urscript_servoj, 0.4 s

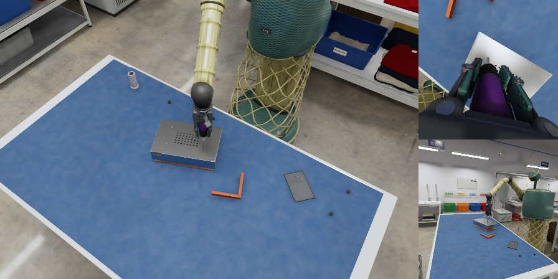R joints 128 -12 18 73 -8 -54 -9, 865 65 996, 0 0 -100, 56 -83 0, 34. Torso joints 646. Base. Camera 1575 585 2132, -49 -33 -81, -56 83 -1
servoj([2.2338, -0.2039, 0.3101, 1.2828, -0.1466, -0.9464, -0.1592])
rq_move(176)
set_torso([0.646])
set_base([0.000, 0.000, 0.0000])

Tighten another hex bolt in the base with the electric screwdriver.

servoj([2.2318, -0.2066, 0.3076, 1.2837, -0.1484, -0.9417, -0.1573])
rq_move(199)
set_base([0.000, 0.000, -0.0003])
